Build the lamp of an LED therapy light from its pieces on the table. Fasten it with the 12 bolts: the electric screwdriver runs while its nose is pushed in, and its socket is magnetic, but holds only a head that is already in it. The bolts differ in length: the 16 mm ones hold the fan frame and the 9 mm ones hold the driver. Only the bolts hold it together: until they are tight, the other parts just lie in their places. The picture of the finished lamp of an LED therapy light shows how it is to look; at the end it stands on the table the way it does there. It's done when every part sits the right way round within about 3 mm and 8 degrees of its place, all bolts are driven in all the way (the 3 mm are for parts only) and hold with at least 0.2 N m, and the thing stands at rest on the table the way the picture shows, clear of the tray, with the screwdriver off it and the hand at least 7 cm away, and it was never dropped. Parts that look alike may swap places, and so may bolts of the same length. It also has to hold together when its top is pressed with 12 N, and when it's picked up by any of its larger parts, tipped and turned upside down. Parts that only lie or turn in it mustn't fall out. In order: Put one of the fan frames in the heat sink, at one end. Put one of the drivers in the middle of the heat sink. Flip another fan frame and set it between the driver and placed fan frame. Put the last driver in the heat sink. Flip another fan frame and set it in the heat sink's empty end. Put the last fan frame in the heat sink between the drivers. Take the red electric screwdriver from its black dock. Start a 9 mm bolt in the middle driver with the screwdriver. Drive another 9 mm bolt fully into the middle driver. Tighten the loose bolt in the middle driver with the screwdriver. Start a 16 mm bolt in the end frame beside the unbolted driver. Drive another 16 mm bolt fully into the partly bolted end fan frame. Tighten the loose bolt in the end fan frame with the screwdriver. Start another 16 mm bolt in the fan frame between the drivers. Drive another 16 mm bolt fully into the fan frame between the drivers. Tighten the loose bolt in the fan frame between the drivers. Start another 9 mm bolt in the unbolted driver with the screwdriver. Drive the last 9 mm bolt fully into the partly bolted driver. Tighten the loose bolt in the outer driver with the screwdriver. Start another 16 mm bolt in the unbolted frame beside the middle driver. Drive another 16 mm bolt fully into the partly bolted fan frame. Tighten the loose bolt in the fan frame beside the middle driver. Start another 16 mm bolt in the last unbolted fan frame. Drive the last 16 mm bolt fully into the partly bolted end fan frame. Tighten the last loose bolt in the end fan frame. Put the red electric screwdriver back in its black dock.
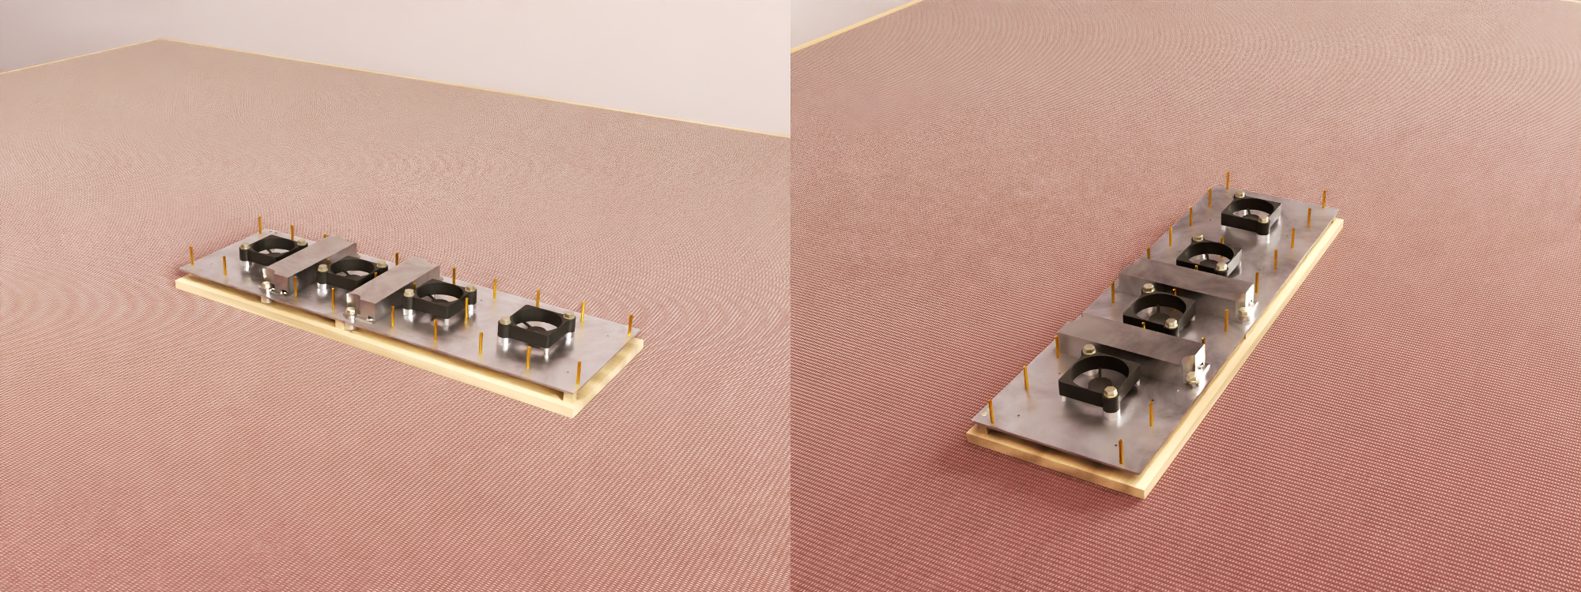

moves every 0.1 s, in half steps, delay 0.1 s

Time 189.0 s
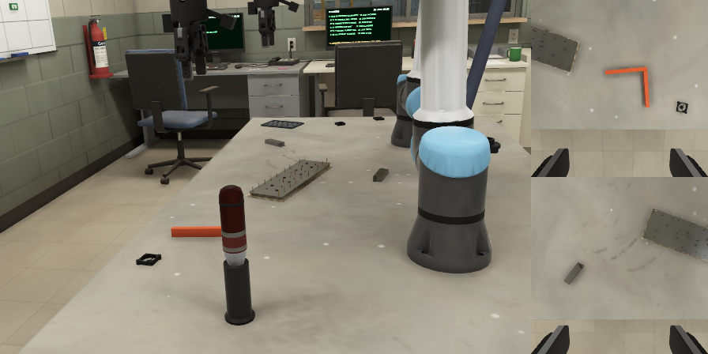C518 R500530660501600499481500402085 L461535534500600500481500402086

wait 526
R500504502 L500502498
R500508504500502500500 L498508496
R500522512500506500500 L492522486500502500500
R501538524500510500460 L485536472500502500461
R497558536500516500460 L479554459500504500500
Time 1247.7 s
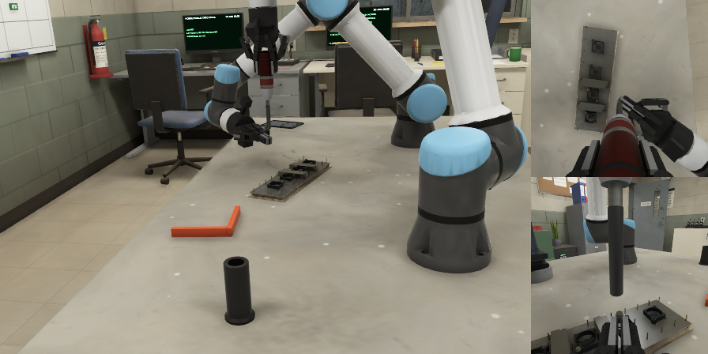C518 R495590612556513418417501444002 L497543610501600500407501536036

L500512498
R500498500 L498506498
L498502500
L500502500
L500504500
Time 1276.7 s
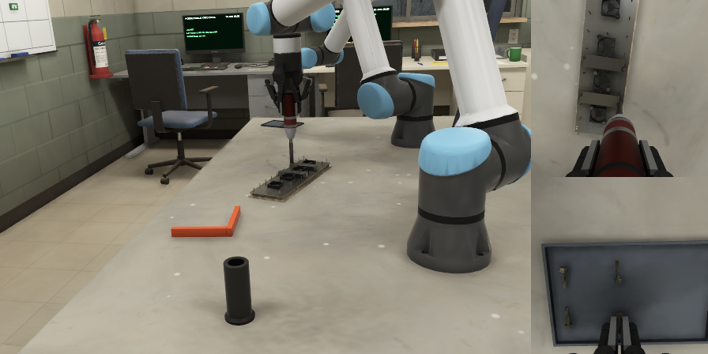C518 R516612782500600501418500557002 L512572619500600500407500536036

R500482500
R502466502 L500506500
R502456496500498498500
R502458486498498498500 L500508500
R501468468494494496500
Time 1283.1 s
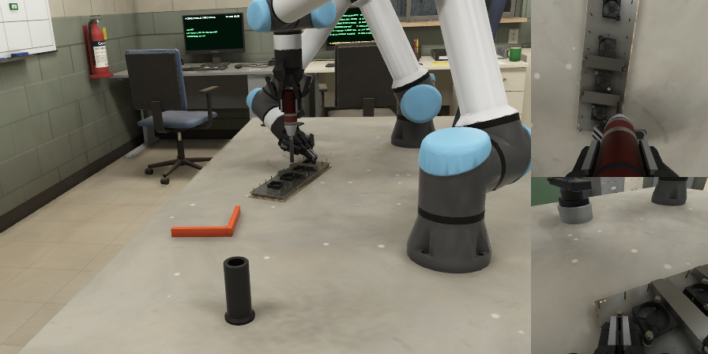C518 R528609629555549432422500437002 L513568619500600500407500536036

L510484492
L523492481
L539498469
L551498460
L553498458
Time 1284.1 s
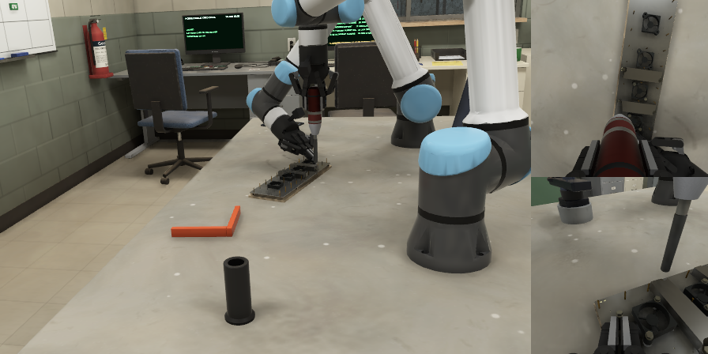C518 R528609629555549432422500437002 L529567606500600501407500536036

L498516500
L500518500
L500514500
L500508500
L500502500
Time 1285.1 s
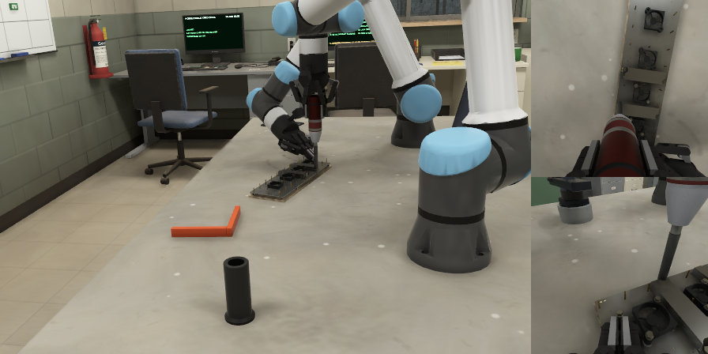C518 R528609629555549432422500437002 L529572606500600500407500536036

L500510498
hold
hold
L502508498
hold
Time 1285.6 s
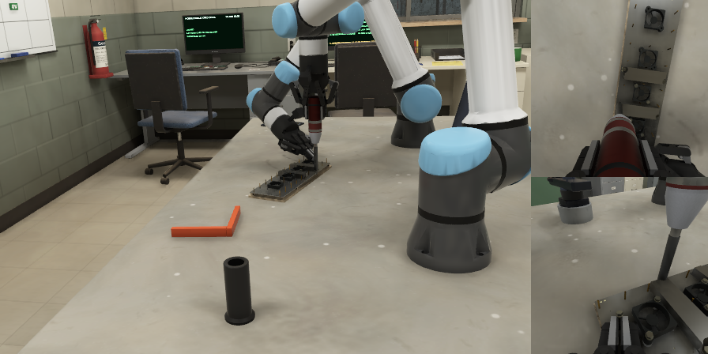C518 R528609629555549432422500437002 L529573606500600501407500536036

L502508500
hold
L500508500
hold
L500510498
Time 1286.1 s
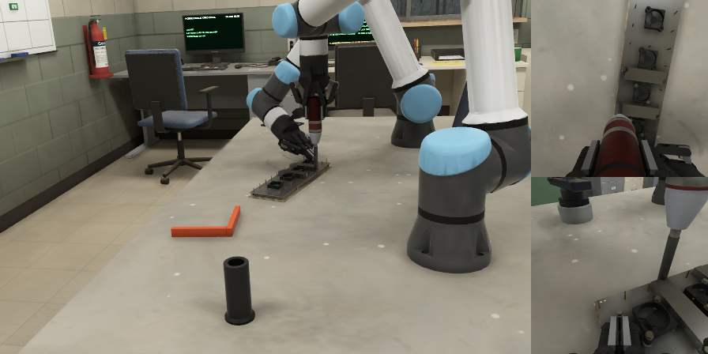C518 R528609629555549432422500437002 L529573606500600501407500536036

hold
hold
hold
hold
hold
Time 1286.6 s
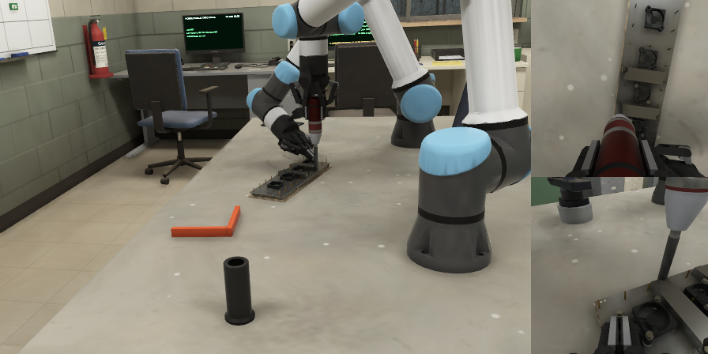C518 R528609629555549432422500437002 L529573606500600501407500536036

hold
hold
hold
hold
hold
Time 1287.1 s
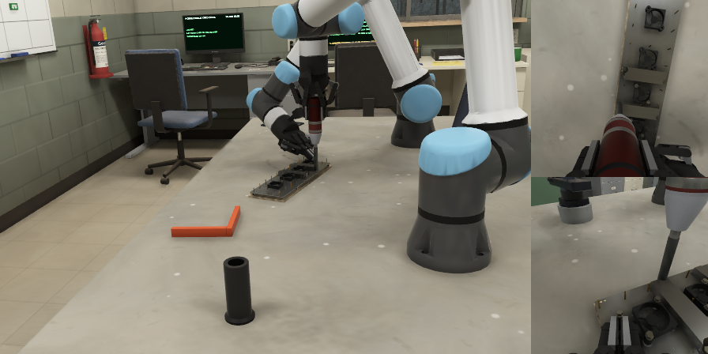C518 R528609629555549432422500437002 L529573606500600501407500536036

hold
hold
L500508500
hold
hold
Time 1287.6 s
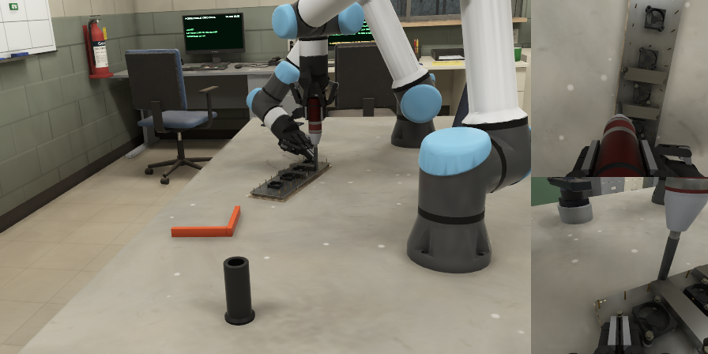C518 R528609629555549432422500437002 L529573606500600501407500535036

hold
hold
hold
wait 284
L502504498
L502500498
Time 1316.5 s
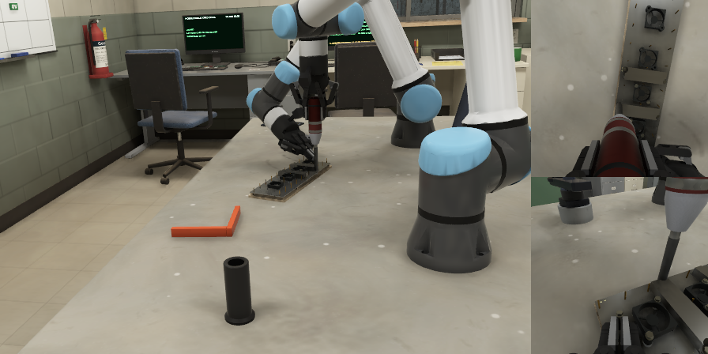C518 R528609629555549432422500437002 L529573606501600501407500536036

L500490500
L500474500
L496460500
L490452500
L476452499
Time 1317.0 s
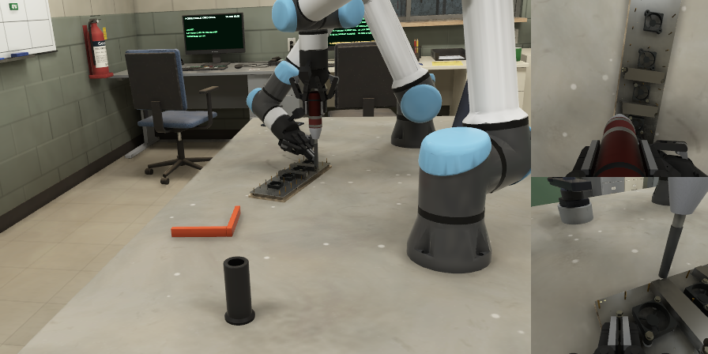C518 R528609629555549432422500437002 L529568606500600501407500536036

L462454503
L446454508
L432446510
R502502500 L426440510
R502498500 L428440510
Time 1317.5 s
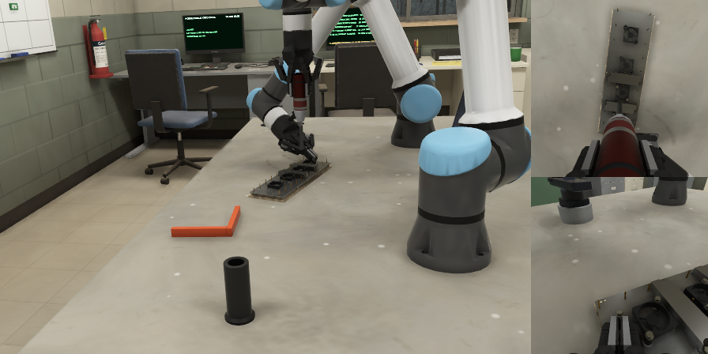C518 R528609629555549432422500437002 L517555607501600500407500536036

R502488500 L438446510
R500474500 L444452508
R494468498498500500500 L456462505
R490468494496500498500 L464472503
R478474487494502494500 L478484503
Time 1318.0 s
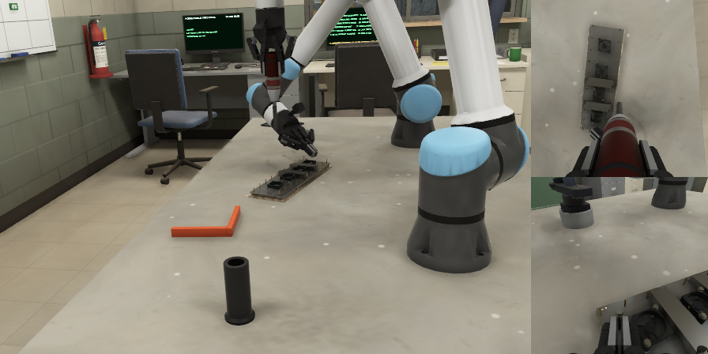C518 R528604629555549432422500437002 L501542609501600500407501536036

R461478479488504490500 L490492502
R443480472482504487500 L496496502
R427480466478506485500
R421478462475506483500
R423476460475506481500
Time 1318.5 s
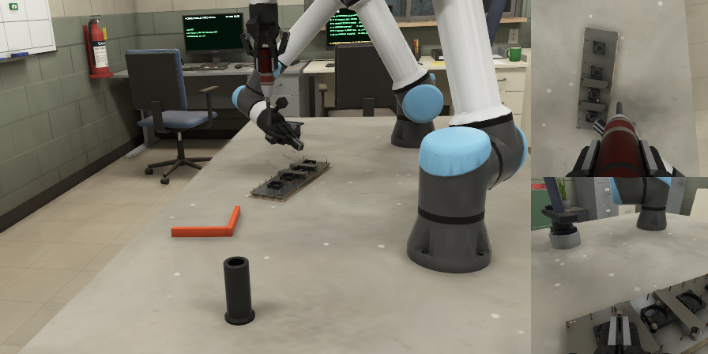C518 R516597623556536426420500440002 L498540610500600500407500536036

R429476460477506483500
R437478466480506485500
R451482473484504488500
R467490483488504492500
R480494491492504494500
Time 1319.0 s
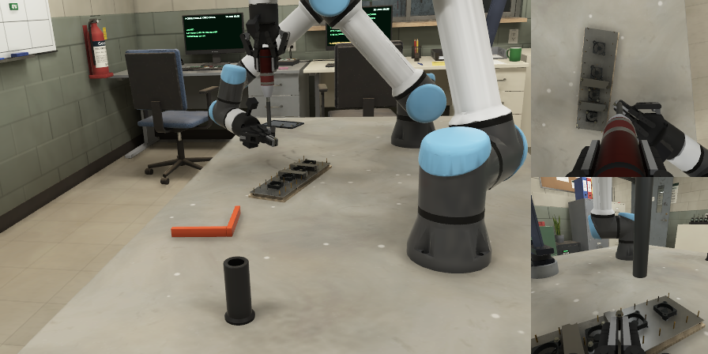C518 R498591613557514419418500443002 L498540610500600500407500536036

R488498494
R496498498498500498500
R498500500498500498500
hold
R500500500
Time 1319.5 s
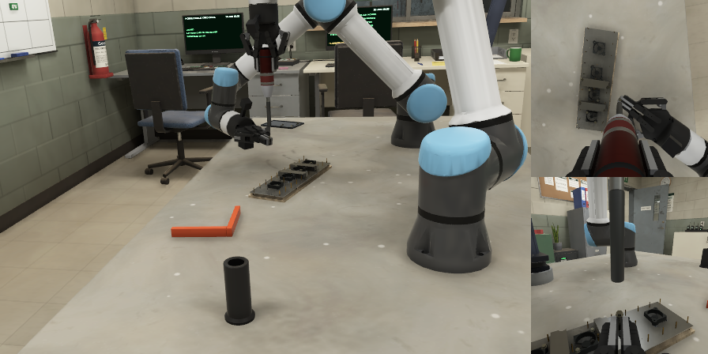C518 R495590612556510418417501444002 L498540610501600500407500536036

hold
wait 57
L500502500
L498514500
L498524500
L498524500
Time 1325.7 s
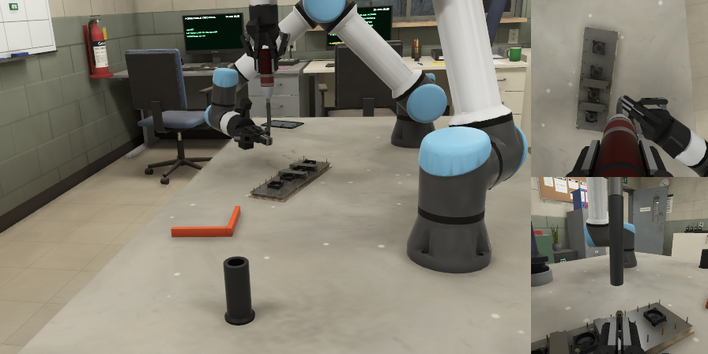C518 R495590612556510418417501444002 L497542610501600500407500536036

L498518500
L498512498
R500498500 L500508498
hold
L500502500
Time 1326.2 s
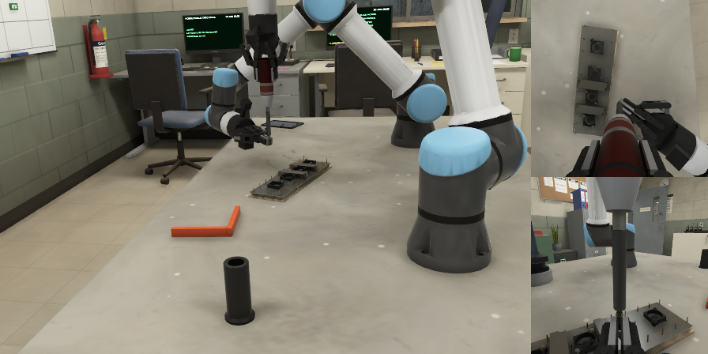C518 R496590612556510418417501444002 L497546610501600500407500536036

L500502500
L500504500
L500506500
L500508500
L500510500
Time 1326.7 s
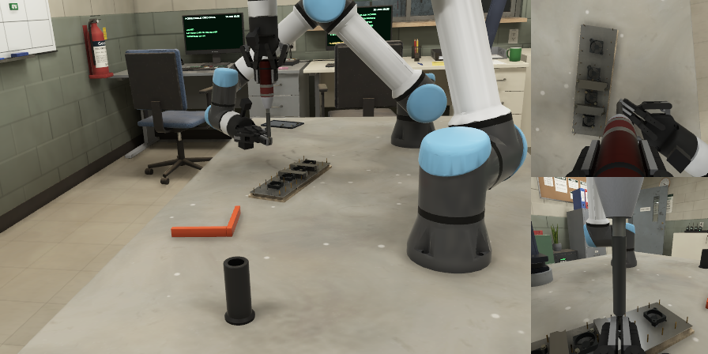C518 R495590612556510418417501444002 L497547610500600500407500536036

L500510500
L500510500
hold
hold
hold
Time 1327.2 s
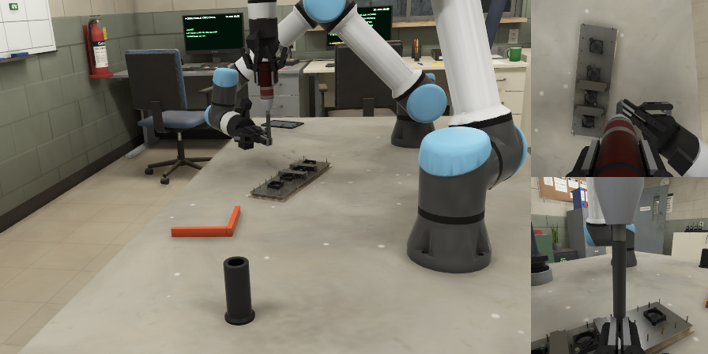C518 R495591612556510418417501444002 L497549610501600500407500535036

L500500500
L500498500
L500498500
L500498500
hold
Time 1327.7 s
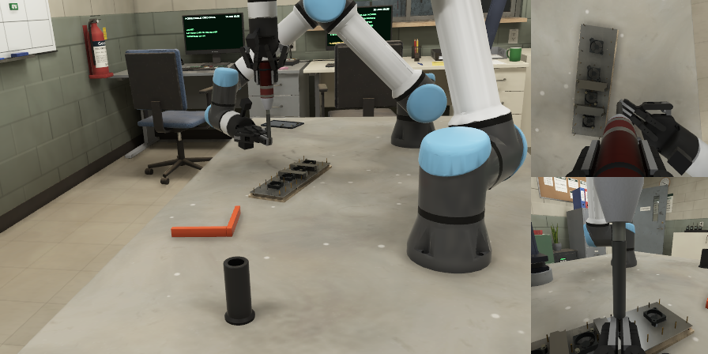C518 R495590612556510418417501444002 L497548610501600500407500536036

hold
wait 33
R500500500500500500506
hold
hold
hold
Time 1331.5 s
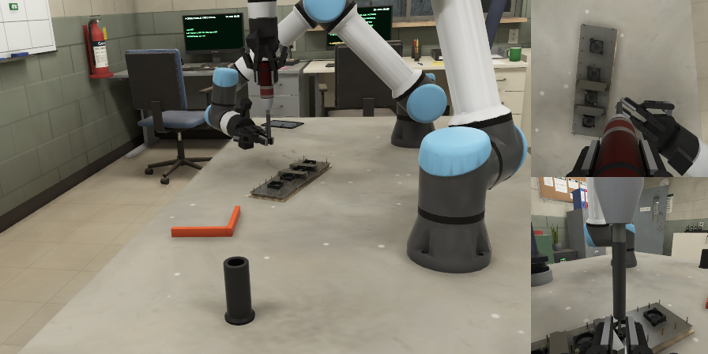C518 R495590612556510418417501444012 L497548610501600500407500536036

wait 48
R500500502
R498498504 L500494500
R492498510 L500490500
R485498520 L500486498
R481498531500500502500 L502486494
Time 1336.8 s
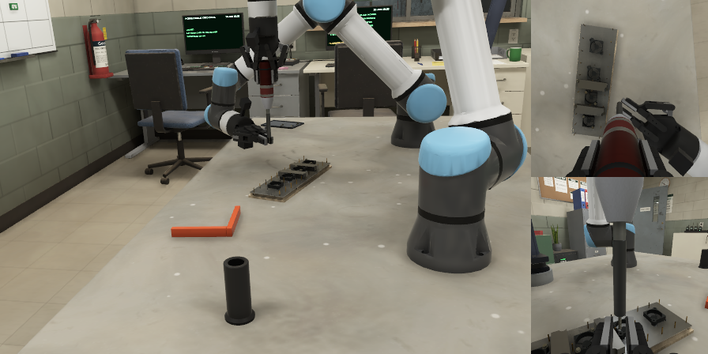C518 R494590614556510418417501444012 L497547610500600500407500536036

R485496538500500506500 L508496486
R493494546500498514500 L513508476
R504494558501496524500 L523520457
R510492574501494536500 L530528439
R517490592503492544500 L536536429
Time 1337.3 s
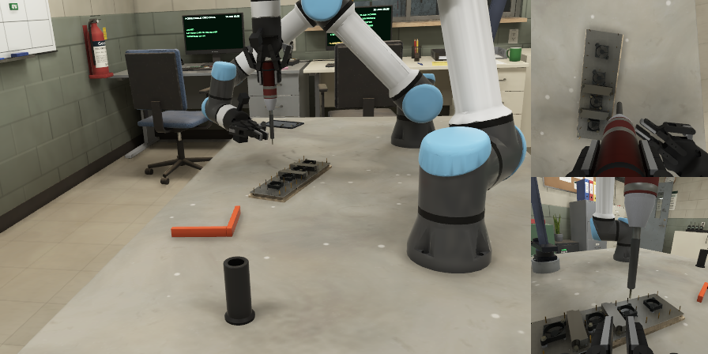C518 R492589627555518419419489443012 L501549602501600501407500536036

R519490601503490548497 L536538429
R515494604503486548500 L530534439
R513498606505484548500 L525530451
R511498604505482548500 L517524469
R511500602507478548500 L508518484
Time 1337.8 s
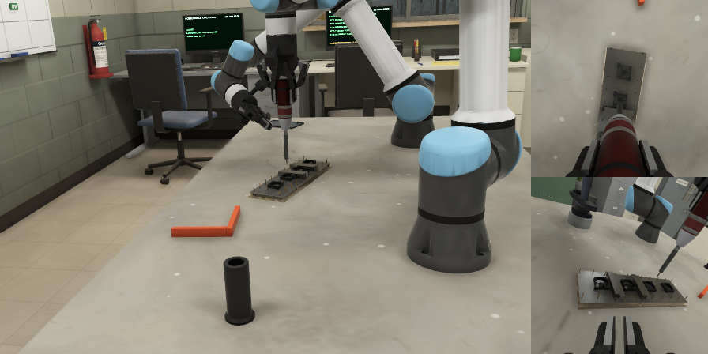C518 R496587652551540424435461436008 L509559587500600501407500536036

R511502602507476548500 L502516494
R511504606507476546500 L500514500
R511504606509474544500 L500512500
R509504608511472544500 L500508500
R511508608511470540500
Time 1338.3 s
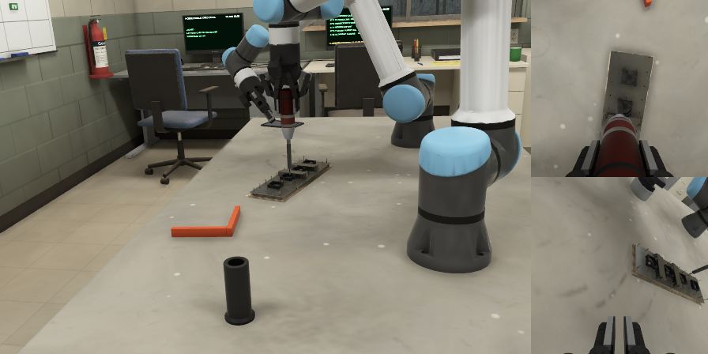C518 R499588680542564436471443423008 L510564585501600500407501536036

R511514612511468540500 L500500500
R509514608511468538500
R509512606513466538500
R511514606515464536500
R515516608517464534500
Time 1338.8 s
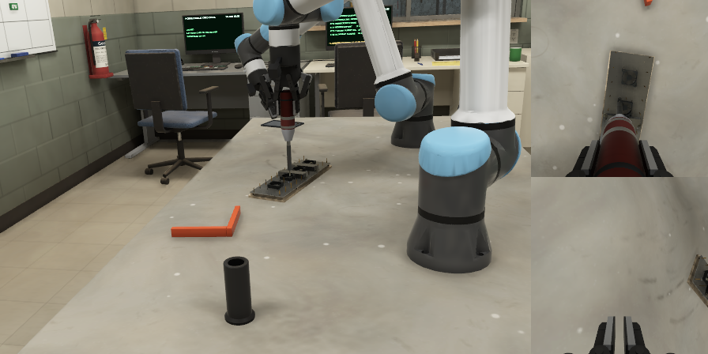C518 R502591713529584455520449417008 L510564585501600501407500536036

R515520612517464532500
R511524612519462531500
R513528614519460529500
R515524610521460527500
R517526606523460525500
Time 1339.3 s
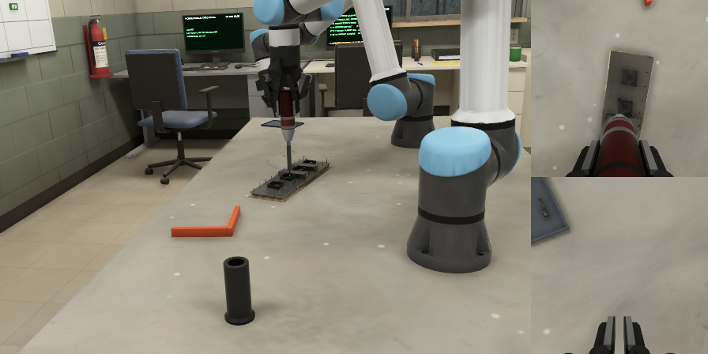C518 R506597740517595474556469423008 L510564585501600501407500536036

R515524596523464523500
R511526588521468519500
R506522572516472514500
R504518552514478510500
R501512534510486508500
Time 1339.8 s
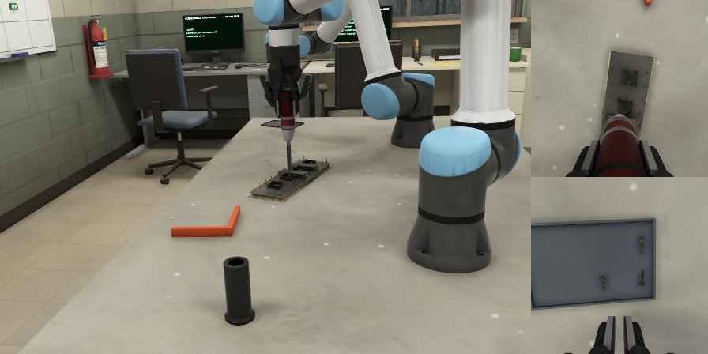C518 R509603765503600493582493443008 L510564585501600500407500536036

R499508520506492504500
hold
R500502500
R500500500
hold
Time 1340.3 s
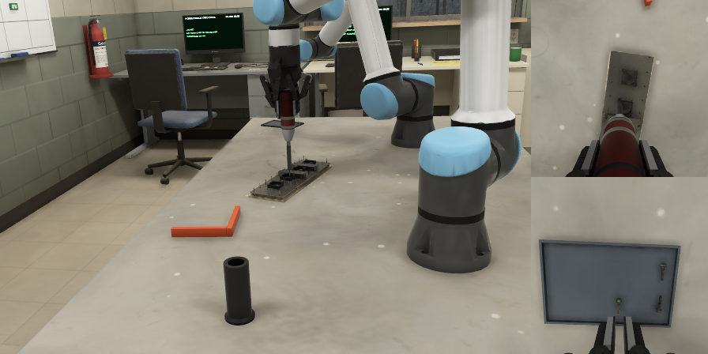C518 R509605770500600498586499449008 L510564585501600500407500536036

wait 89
R500502500
R500506498 L500500500
R500512498 L500502500
R500520498 L500502500
R500524500 L500502500
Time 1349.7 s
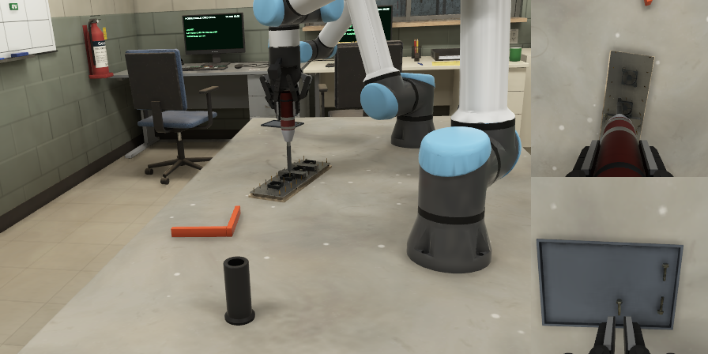C518 R509608770500600498586499449008 L510565585501600500407500536036

R500524500 L500502500
R500518500 L500502500
R500512498
R500506500502502502500 L500500500
R500504500 L500502500
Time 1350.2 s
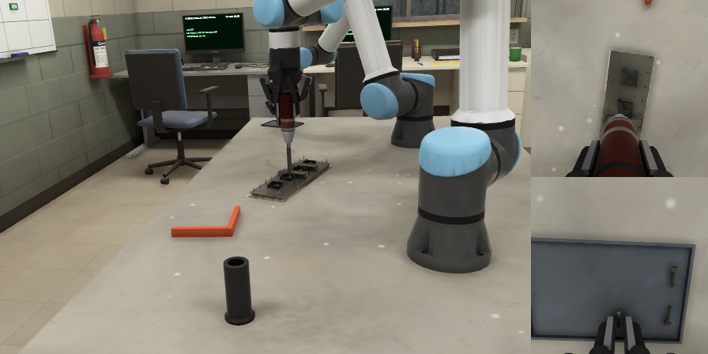C518 R509612770500600498586499448008 L510566585501600500407500536036

R500502500500500500500
R500502500
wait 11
R500502500500500500497
L500498496
L500500496
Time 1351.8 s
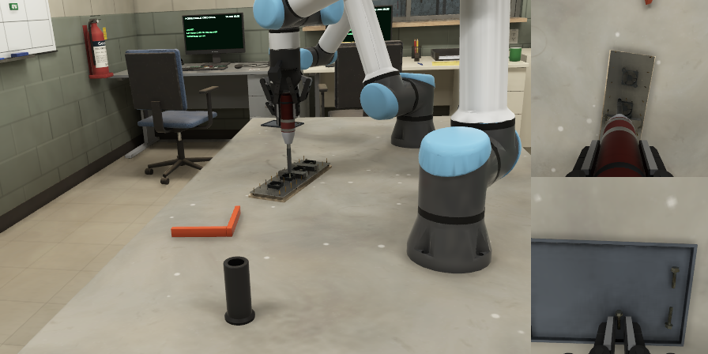C518 R509612770500600499585499448008 L510566584501600500407500536036

L498502498
L500504500
L500504500
L500504500
L500502500
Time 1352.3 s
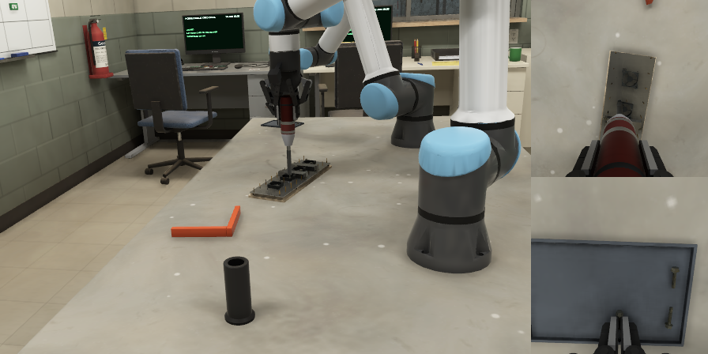C518 R509612770500600499585499448002 L510568584501600500407500536036

L500500500
L498500500
hold
L500500498
L502500496
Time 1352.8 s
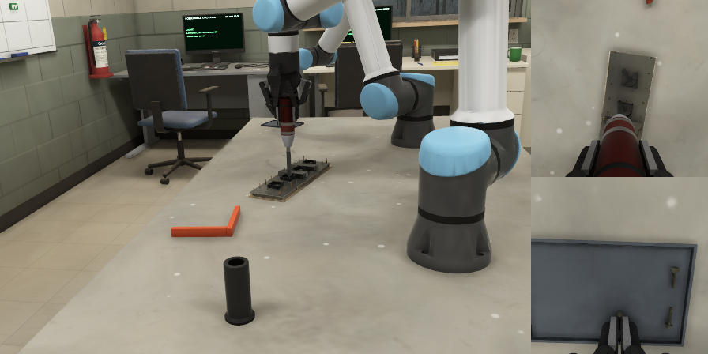C518 R509612770500600499585499448002 L509568584501600501407501536036

L504500498
L504500500
L504500504
L500500504
L498500504
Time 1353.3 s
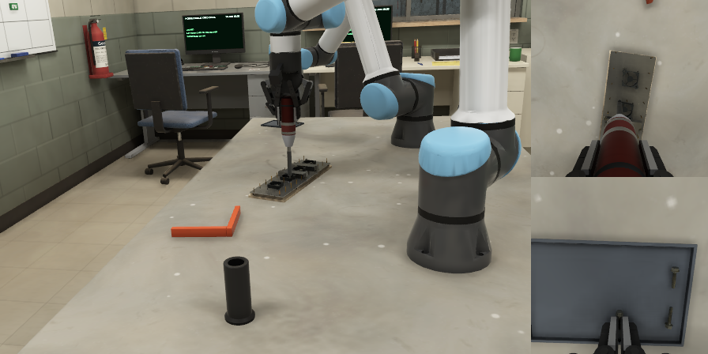C518 R509612770500600499585499448002 L510568584500600500407500536036

L498502500
L498504498
L500506496
hold
hold
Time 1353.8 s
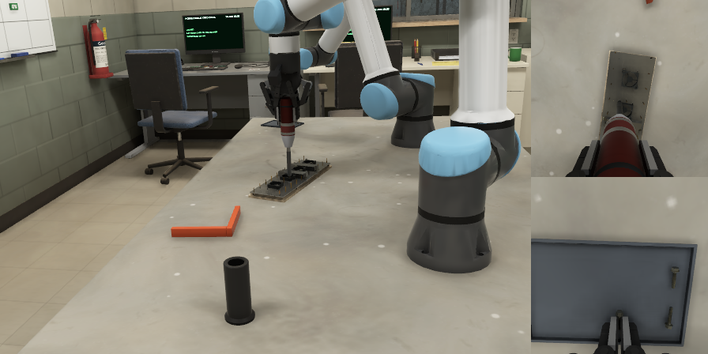C518 R509612770500600499585499448002 L510569584500600501407500536036

hold
L500504500
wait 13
R500498500
R500492498 L502506498
R502476500 L502508498
R504460500 L502508500
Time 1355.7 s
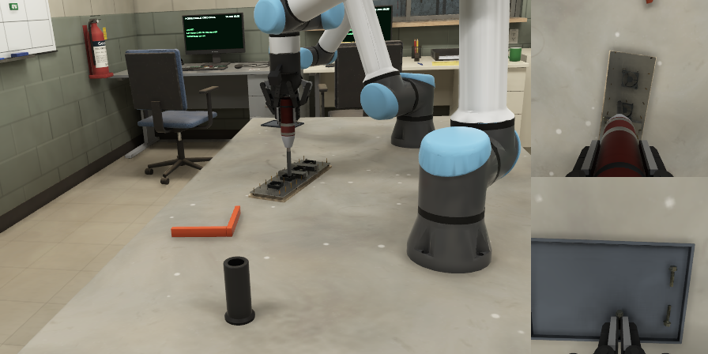C518 R509610770500600499585499448002 L510569584500600501407500536036

R502456494498502500500 L500508500
R499462482496506498500
R499470460494514494500
R500474436492522490500 L502504500
R503476412488530486500
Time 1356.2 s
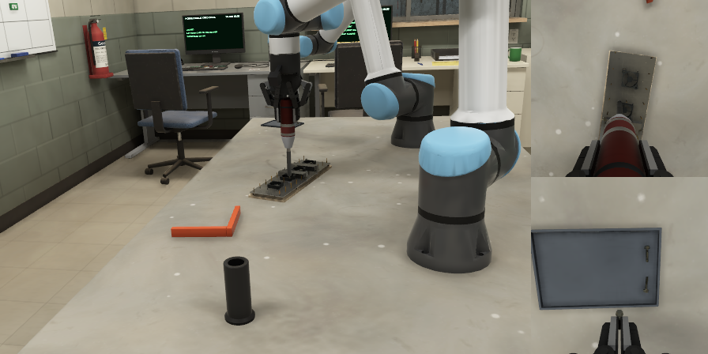C518 R510600761503600495580494440002 L510569584500600501407500536036

R505478398485536482500
R505480390485538480500
R505480390487538480500
R505480388487538478500
R505484392487538478500
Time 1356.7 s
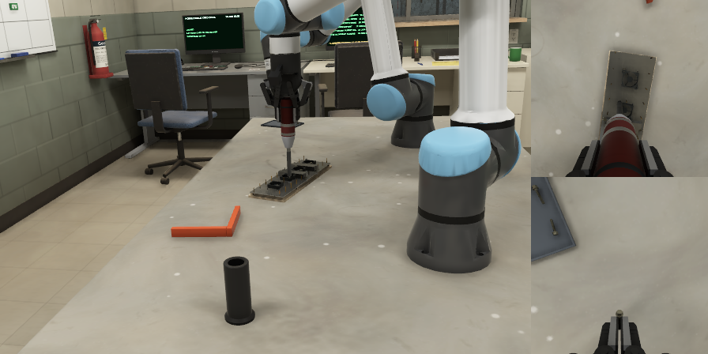C518 R511595732516597480552475418002 L510569584500600500407500536036

R503488396489536476500
R501490394489536476500
R503492394489536474500
R505494396491536474500
R505496396493536472500
